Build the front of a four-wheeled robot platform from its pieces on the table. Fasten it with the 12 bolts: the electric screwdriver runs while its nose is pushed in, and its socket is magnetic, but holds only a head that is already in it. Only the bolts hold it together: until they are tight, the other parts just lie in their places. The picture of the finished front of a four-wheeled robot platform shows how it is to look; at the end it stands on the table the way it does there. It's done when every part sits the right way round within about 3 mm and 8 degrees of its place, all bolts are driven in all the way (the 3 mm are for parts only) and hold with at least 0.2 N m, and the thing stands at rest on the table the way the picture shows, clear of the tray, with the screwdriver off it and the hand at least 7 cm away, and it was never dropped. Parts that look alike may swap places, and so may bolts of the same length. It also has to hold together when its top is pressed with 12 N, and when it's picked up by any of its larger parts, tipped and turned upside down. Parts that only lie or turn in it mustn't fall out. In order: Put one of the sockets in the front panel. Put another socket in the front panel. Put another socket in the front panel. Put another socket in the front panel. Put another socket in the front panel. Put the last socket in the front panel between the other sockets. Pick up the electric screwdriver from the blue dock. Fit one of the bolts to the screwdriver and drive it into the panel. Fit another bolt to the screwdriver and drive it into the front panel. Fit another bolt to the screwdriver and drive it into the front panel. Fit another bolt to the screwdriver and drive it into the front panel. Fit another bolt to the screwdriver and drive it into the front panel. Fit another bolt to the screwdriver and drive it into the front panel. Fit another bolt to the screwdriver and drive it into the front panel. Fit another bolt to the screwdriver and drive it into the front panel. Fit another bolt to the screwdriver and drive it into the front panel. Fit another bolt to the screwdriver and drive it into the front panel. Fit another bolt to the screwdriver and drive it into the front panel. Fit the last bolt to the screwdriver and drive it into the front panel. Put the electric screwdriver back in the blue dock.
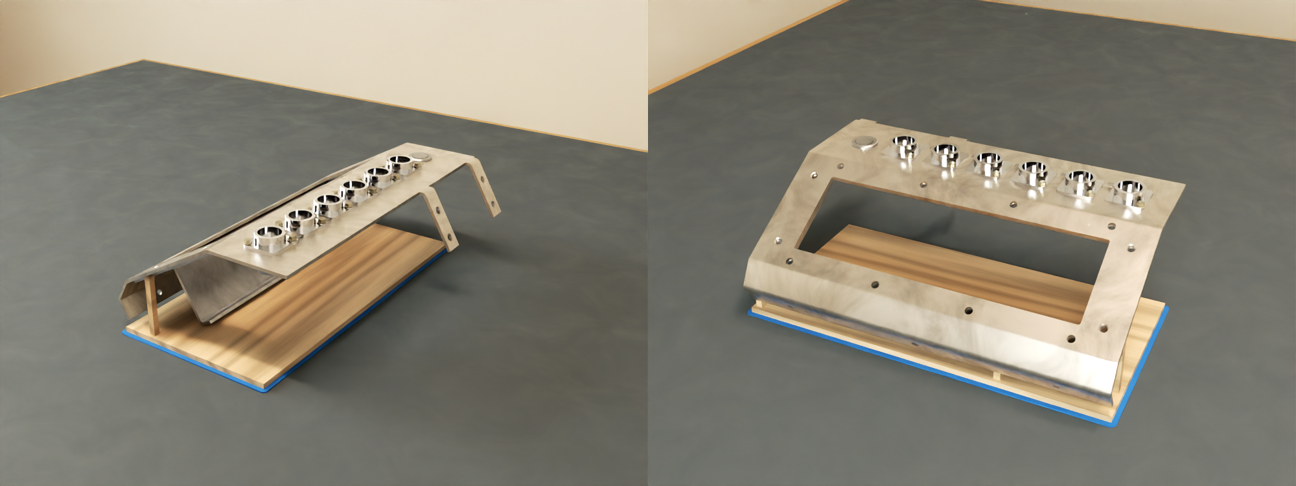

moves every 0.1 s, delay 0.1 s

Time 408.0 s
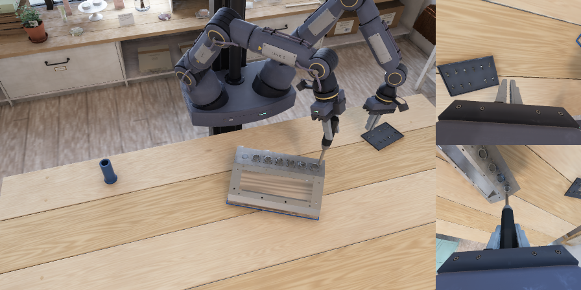C549 R590701436527593475569500573028e509645496 L652754493486598486406483472006e618641540

R499508500 L541517510511489491500
R498505500 L533520508507492493500
L521520506504496496500
R498499501 L512519504502498498500
L504515501
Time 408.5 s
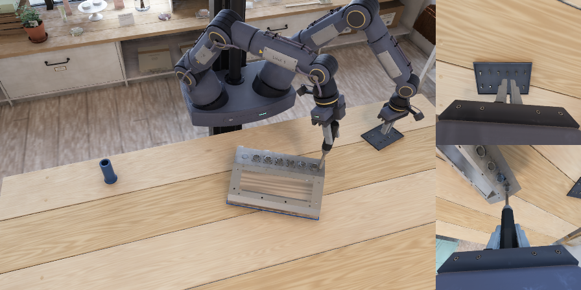C549 R590705435527593474569500572028e510646495 L671764497499600500410499456006e622650526

L500511500
L498505500
hold
hold
hold
hold
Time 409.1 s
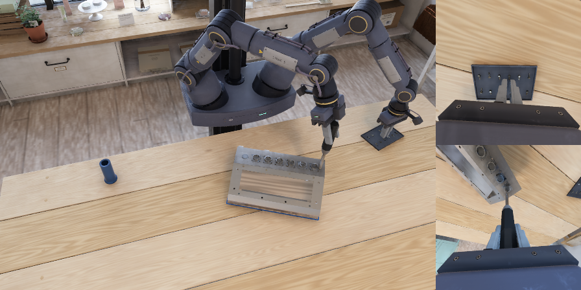C549 R590705435527593474569500572028e510646495 L671768497499600500410500456006e624653523

hold
hold
hold
hold
hold
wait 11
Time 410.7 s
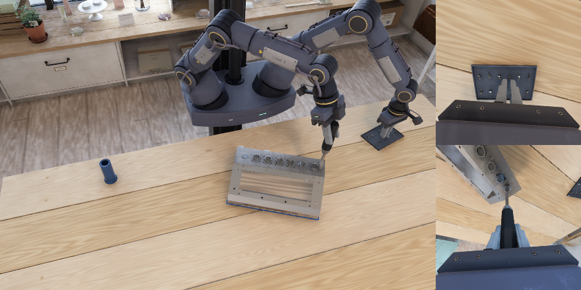C549 R590705435527593474569500572028e510646495 L671768497499600500410500456006e624653523

hold
hold
hold
hold
hold
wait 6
